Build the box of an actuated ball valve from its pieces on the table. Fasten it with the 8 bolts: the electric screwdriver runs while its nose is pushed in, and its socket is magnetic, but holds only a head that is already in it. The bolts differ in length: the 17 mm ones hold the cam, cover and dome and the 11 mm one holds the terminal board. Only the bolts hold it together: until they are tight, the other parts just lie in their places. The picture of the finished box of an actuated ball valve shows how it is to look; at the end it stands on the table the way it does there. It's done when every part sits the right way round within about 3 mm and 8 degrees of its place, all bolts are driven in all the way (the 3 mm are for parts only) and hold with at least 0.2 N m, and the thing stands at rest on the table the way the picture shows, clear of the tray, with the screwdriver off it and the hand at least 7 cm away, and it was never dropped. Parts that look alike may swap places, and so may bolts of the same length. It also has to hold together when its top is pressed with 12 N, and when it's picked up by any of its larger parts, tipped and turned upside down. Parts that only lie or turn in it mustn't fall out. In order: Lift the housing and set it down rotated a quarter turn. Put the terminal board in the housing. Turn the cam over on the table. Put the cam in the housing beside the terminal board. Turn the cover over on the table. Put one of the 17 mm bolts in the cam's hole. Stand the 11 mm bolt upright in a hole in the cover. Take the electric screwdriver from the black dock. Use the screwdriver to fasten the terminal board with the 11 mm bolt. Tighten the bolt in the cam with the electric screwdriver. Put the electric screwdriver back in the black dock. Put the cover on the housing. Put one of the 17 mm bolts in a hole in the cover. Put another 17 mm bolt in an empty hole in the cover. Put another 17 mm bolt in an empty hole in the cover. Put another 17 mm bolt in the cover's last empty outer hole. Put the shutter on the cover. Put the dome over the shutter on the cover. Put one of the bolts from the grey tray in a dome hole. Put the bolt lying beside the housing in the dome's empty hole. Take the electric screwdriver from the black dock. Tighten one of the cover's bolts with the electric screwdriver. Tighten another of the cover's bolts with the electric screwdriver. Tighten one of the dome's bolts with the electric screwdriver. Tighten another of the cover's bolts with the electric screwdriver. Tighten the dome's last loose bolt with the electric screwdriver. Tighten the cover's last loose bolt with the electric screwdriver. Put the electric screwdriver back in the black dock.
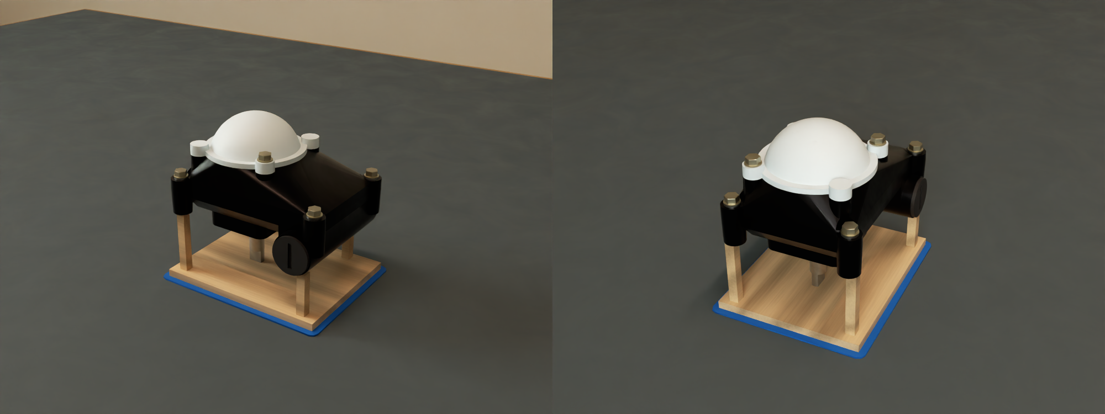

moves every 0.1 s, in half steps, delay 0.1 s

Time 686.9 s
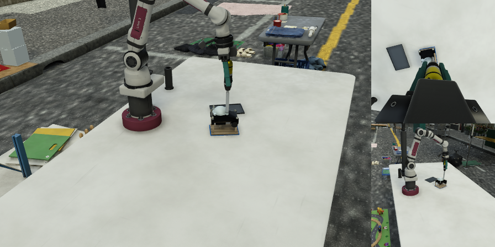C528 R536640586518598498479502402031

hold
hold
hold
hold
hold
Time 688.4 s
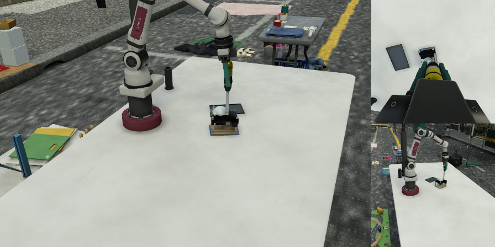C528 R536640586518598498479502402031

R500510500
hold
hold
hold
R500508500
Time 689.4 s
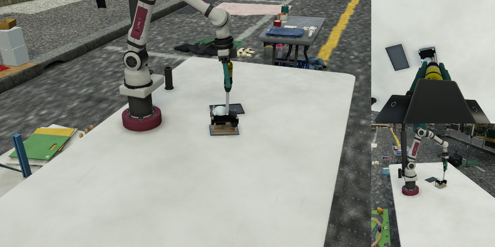C528 R536641586518598498479502402031

hold
R500510500
hold
R498508500
hold
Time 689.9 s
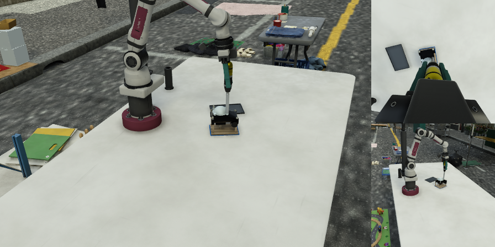C528 R536641586518598498479502402031

hold
R500508500
hold
R500510500
hold
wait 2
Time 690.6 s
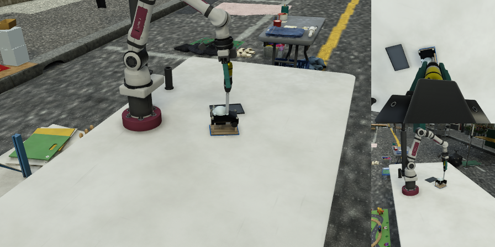C528 R536641586518598498479502402031

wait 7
R498488498
R496462498
R482460495
R466474494
R451492491500500500500
R443500490
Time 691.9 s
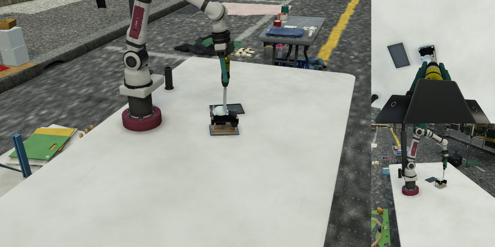C528 R534635585519598498479502402031

R451508491
R470518494
R486516499
R496506500
hold
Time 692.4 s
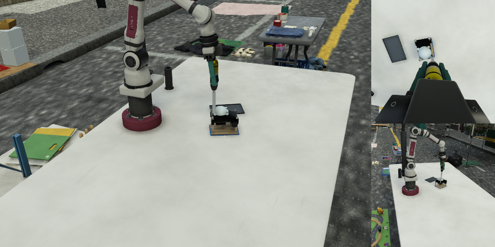C528 R523638584519598498479502402031

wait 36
R500500500
R500502500
R498504500
R498504500
R496506498
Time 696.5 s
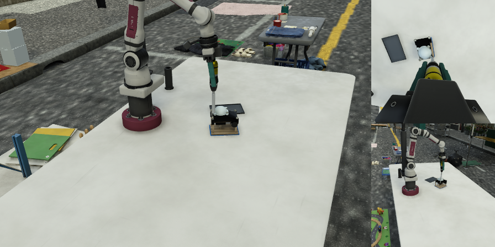C528 R523639584519598498479502402031

R496508498
R498508498
R498508498
R500510500
R502510500
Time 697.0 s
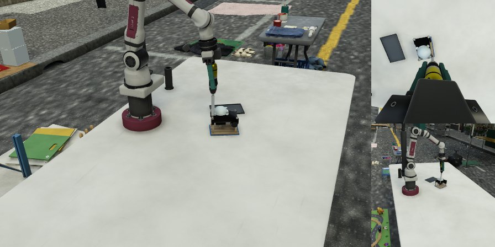C528 R522641583519598498479502402031

R502510500
R500508500
R500508500
R500498500
hold
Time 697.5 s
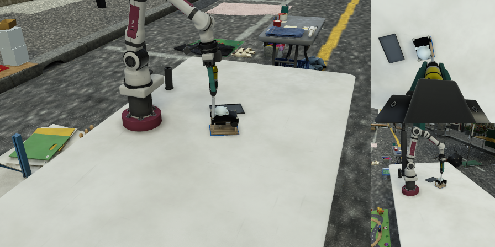C528 R522643583519598498479502402031

hold
hold
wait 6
R500500500
R500504500
R500508500
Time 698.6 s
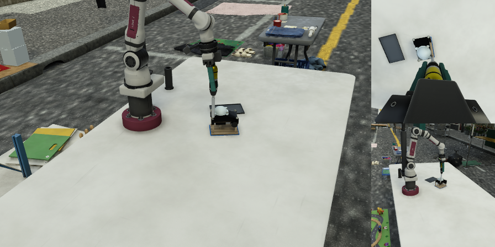C528 R522643583519598498479502402031

R500512500
hold
hold
hold
hold
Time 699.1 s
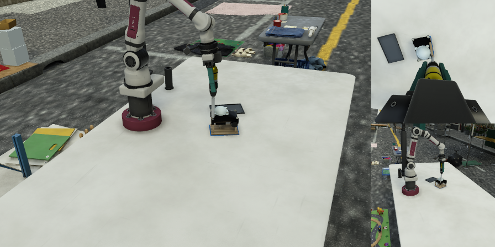C528 R522644583518598498479501402031

hold
R500508498
R500508498
hold
hold
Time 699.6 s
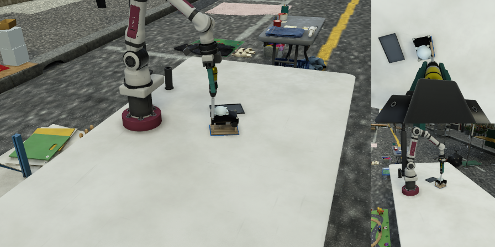C528 R522644584518598499479503402031

hold
hold
hold
hold
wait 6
R500506498
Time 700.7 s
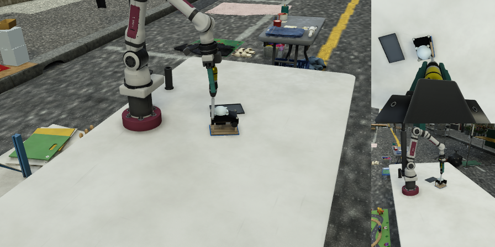C528 R522644584518598499479503402031

R500508498
R502510498
hold
hold
R500508498
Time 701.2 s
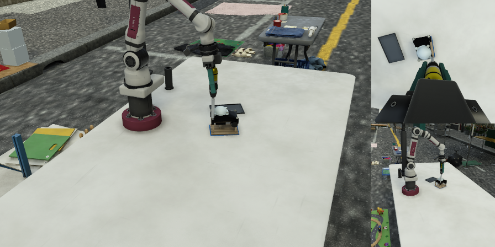C528 R522645584518598499479503402031

hold
R500508498
hold
R502508498
R502510498
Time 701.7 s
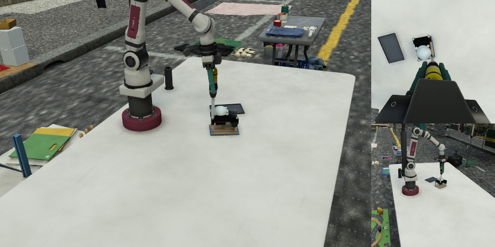C528 R522645584518598499479503402031

hold
hold
hold
hold
R500510498
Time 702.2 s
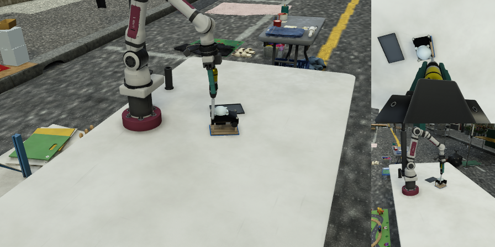C528 R522646584518598499479503402031

hold
hold
hold
hold
R500510498
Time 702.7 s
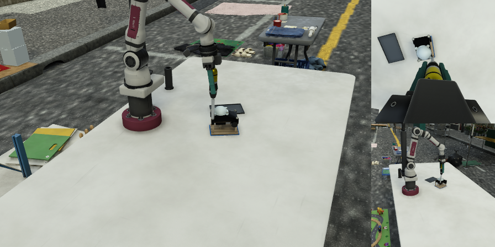C528 R522646584518598499479503402031

hold
hold
hold
hold
R502510498
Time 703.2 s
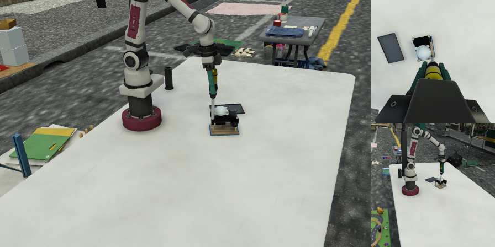C528 R522646584518598499479503402031

hold
hold
hold
hold
hold
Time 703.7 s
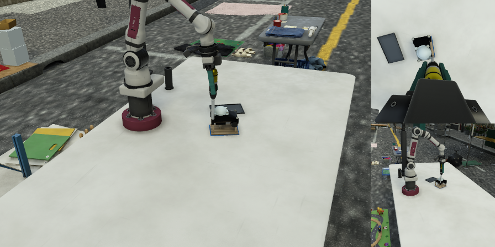C528 R522646584518598499479503402031

hold
R500508498
R502510498
hold
hold
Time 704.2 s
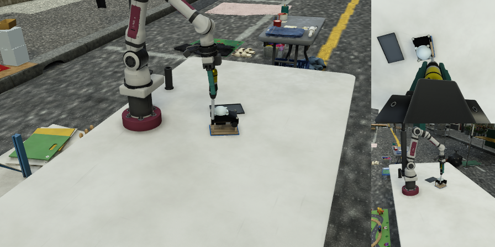C528 R522647584518598499479503402031

hold
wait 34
R500504498
R502480498
R502452498
R502444498
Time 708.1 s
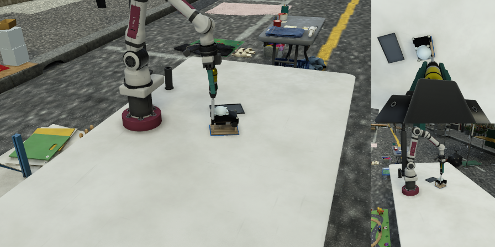C528 R522645584518598499479503402031

R500450502
R503462512
R506472526
R509484541
R510492553
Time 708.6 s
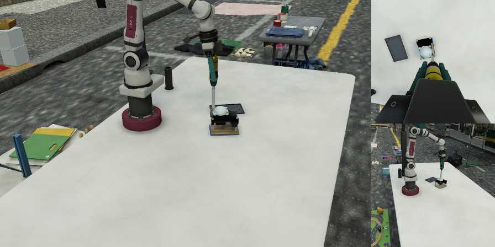C528 R523633586519598497479501402031

R510498553
R507500546
R504500528
hold
hold
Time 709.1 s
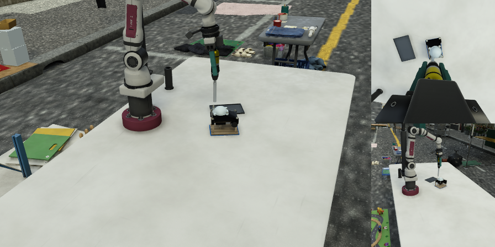C528 R525633597518598497479501402031

hold
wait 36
R500500500
R500504502
R500506502
R498508502
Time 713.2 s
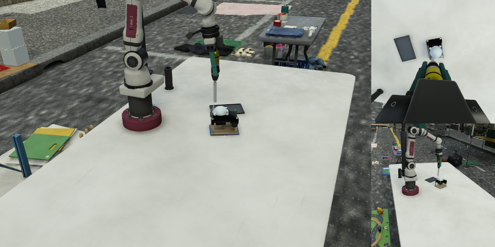C528 R525633598519598498479502402031

R498508502
R498508502
R498508502
R498510502
R498510500
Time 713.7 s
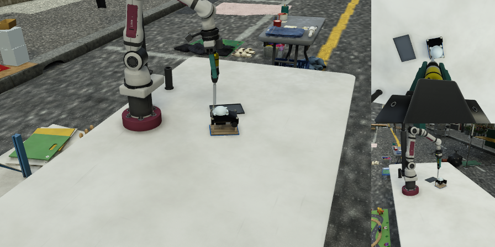C528 R525636598519598498479502402031

R498508500
R500506500
R500506500
R500498500
hold
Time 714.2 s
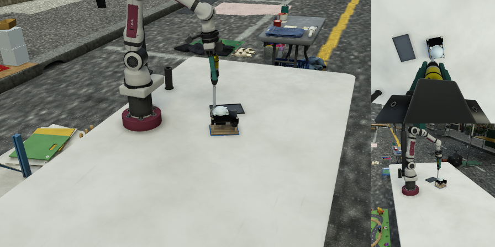C528 R524638598519598498479502402031

hold
hold
hold
hold
hold
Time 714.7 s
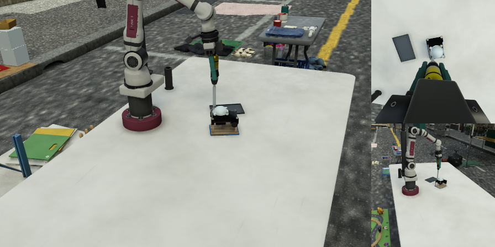C528 R524638598519598498479502402031

hold
hold
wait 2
R500502498
R500506498
R500508500
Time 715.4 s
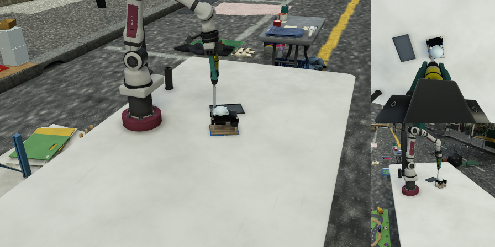C528 R524638598519598498479502402031

R500508500
hold
hold
R502506500500500498500
hold
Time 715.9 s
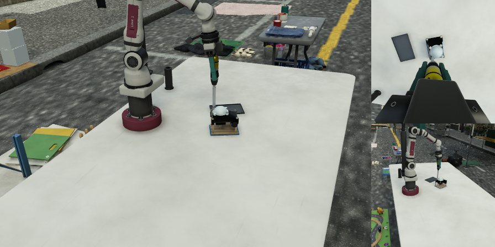C528 R524639598518598498479501402031

hold
R500506502
R502506500
hold
hold
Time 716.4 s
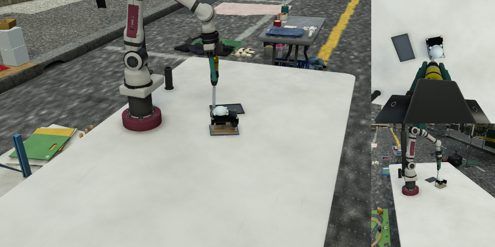C528 R524639598518598497479501402031

hold
hold
hold
hold
hold
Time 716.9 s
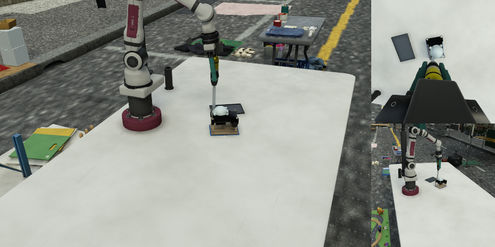C528 R524639598518598498480501402031

hold
R502506500
R500504500
R500506500
R502508500
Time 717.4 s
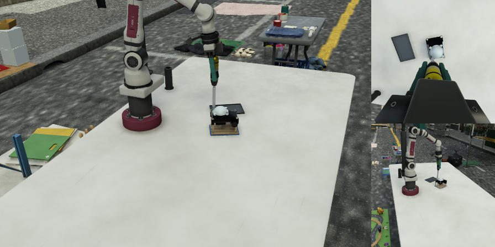C528 R524639598518598498480501402031

R502508500
R502508500
R500510500
hold
hold
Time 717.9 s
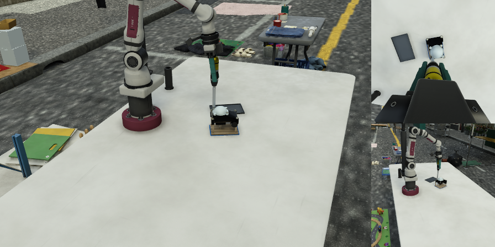C528 R524640598518598498479502402031

hold
R502510500
hold
hold
hold
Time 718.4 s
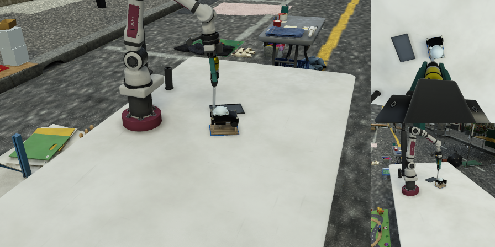C528 R525640598518598498479502402031

hold
R500510498
hold
hold
hold
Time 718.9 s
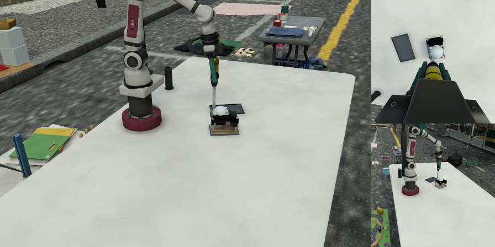C528 R524640598518598498479502402031

hold
R500510500
hold
hold
hold
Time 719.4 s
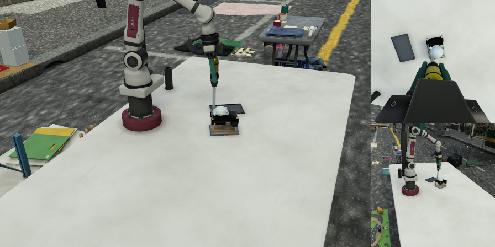C528 R524640598518598498479502402031

hold
hold
R500510498
hold
hold
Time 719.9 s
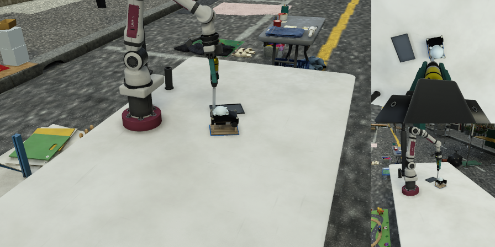C528 R524641598518598498479502402031

hold
hold
R502510500
hold
hold
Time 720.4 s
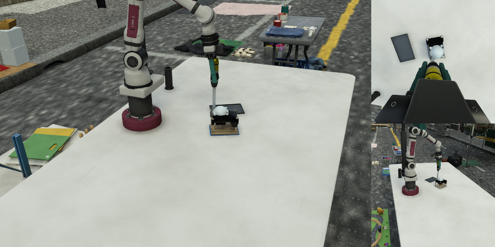C528 R524641598518598498479502402031

hold
hold
hold
hold
hold
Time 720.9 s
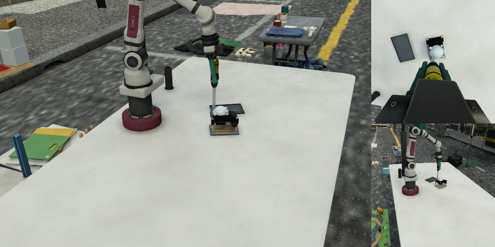C528 R524641598518598498479502402031

hold
hold
hold
hold
hold
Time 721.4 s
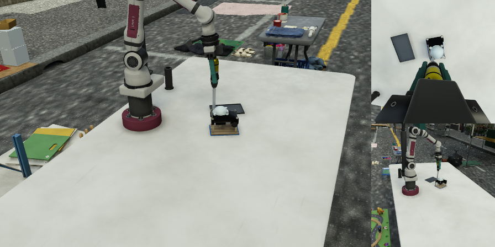C528 R524641598518598498480502402031

R500506498
hold
R500508498
hold
R500510500
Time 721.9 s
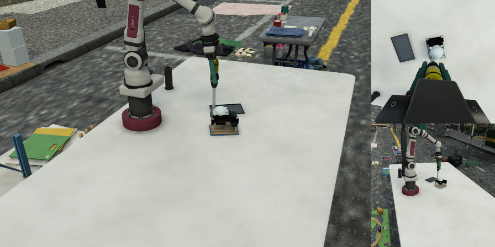C528 R524641598518598498479502402031

hold
hold
R502508498
hold
hold
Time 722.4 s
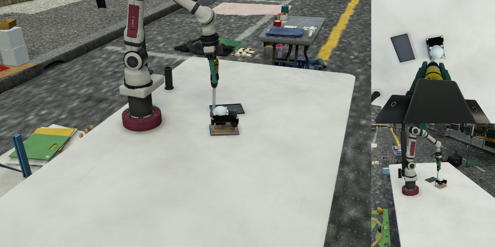C528 R524641598518598498479502402031

R500510500
hold
hold
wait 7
R500508498
R500486498
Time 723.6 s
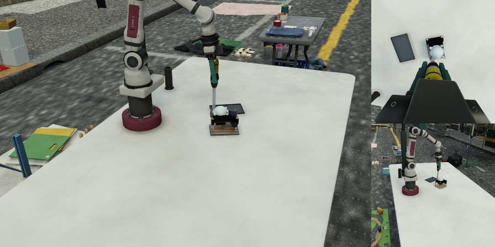C528 R524641598518598498479502402031

R502460496
R498466502
R493486513
R493506513
R496512506
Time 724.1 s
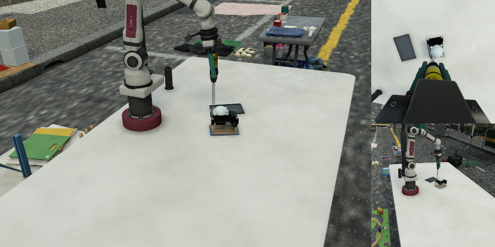C528 R524636600519598497479501402031

R498510502
R500504500
hold
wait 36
R498500502
R496502502
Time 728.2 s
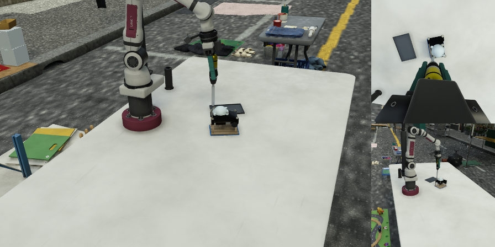C528 R523638600519598497479501402031

R496502504
R496504504
R496506502
R496508500
R500508500
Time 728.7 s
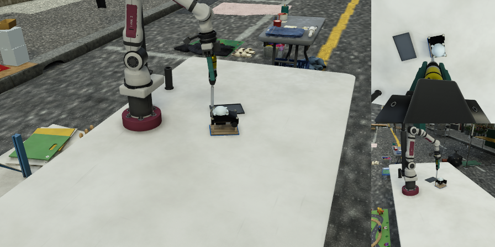C528 R523639601519598497479501402031

R502508500
R500510500
R500498500
hold
hold
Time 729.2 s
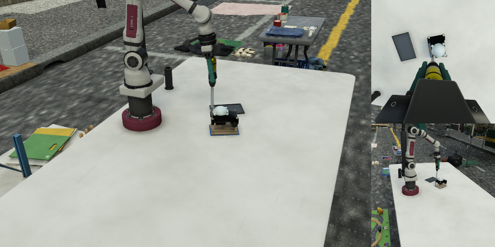C528 R523641601519598497479502402031

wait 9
R500502500
R500504500
R500498500
hold
hold
hold
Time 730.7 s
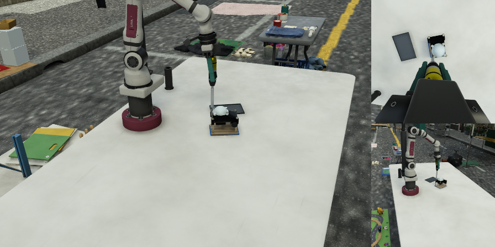C528 R523641601519598497479501402031

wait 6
R498500500
hold
R498502500
R498506500
R500498500
hold
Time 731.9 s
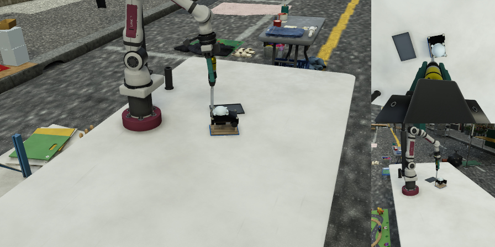C528 R522641601519598497479501402031

hold
hold
hold
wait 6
R498496500
R500488500
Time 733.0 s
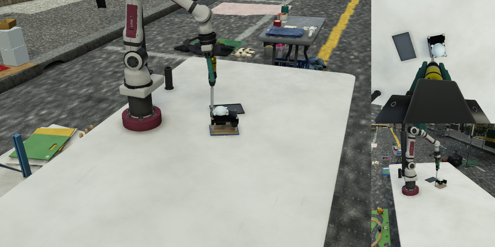C528 R522641601519598497479501402031

R502482500
R508484499
R508490499500500498500
R506496500
R502498500
